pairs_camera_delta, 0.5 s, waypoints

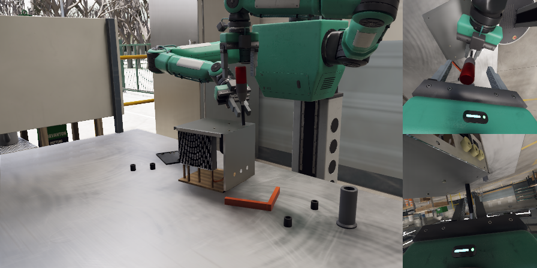R 131 -70 1141, 29 68 -67, 95 -16 25, 24. L 118 -188 1118, 3 97 24, 92 -12 36, 86. Camera 438, -3 -97 -24

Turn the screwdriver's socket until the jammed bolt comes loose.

R: position x=-2 y=-1 z=-1 rotation rx=-0.1 ry=+12.9 rz=+3.1 | L: position x=+0 y=+0 z=+0
